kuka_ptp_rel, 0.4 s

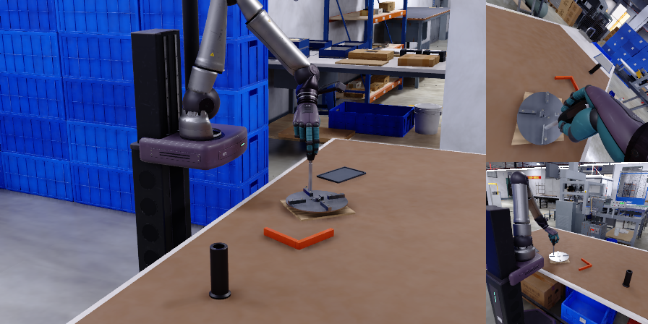R joints -47 16 -20 123 -44 55 127, 410 47 168, 5 -3 -100, 34 -94 5, 19, tips 15 30 123, 23 62 124, 6 67 124, -10 43 56, -22 42 50. Torso joints 635. Base. Camera 1046 -1686 682, -43 86 -29, 90 44 -1

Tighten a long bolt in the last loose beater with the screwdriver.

PTP_REL {A1 -0.03, A2 0.06, A3 0.02, A4 0.04, A5 -0.01, A6 -0.05, A7 0.11}
GRIP(4.3)
